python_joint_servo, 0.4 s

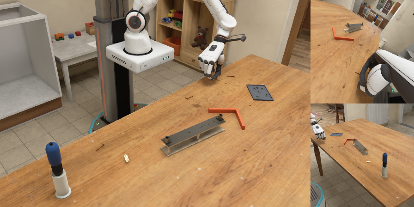R joints -37 26 116 -59 73 134, 501 150 25, 14 0 -99, 1 -100 0, 0, tips 25 57 154, 27 74 156, 9 63 95, -14 59 84, -31 58 76. Torso joints 448. Base. Camera 1223 -973 717, -60 58 -55, 69 73 1
arm.servo_j([-0.637, 0.453, 2.023, -1.035, 1.281, 2.338])
arm.gripper.move(0.000)
arm.move_thumb(0.025, 0.057, 0.154)
arm.move_index(0.027, 0.074, 0.156)
arm.move_middle(0.009, 0.063, 0.095)
arm.move_ring(-0.014, 0.059, 0.084)
arm.move_little(-0.031, 0.058, 0.076)
torso.move(0.448)
base.move(0.000, 0.000, 0.000)

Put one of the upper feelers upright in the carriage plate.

arm.servo_j([-0.531, 0.440, 1.976, -0.906, 1.282, 2.344])
arm.move_thumb(0.025, 0.059, 0.153)
arm.move_index(0.027, 0.073, 0.155)
arm.move_middle(0.009, 0.063, 0.094)
arm.move_ring(-0.015, 0.059, 0.084)
arm.move_little(-0.030, 0.058, 0.076)
